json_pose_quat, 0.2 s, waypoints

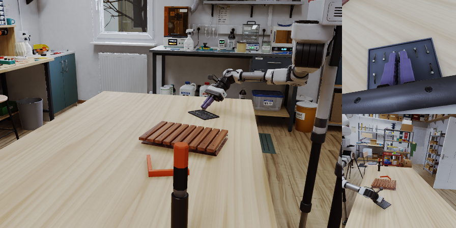R 617 -417 45, 56 52 -64, 67 -74 0, 6. Base. Camera 547 1205 494, 14 -95 -29, -99 -15 1
{"arm": {"position": [0.617, -0.417, 0.045], "rotation": [0.154, -0.846, -0.327, -0.393], "gripper": 0.006}, "base": [0.000, 0.000, 0.000]}

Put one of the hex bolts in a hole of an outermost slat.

{"arm": {"position": [0.612, -0.367, 0.053], "rotation": [0.134, -0.870, -0.335, -0.336], "gripper": 0.000}}
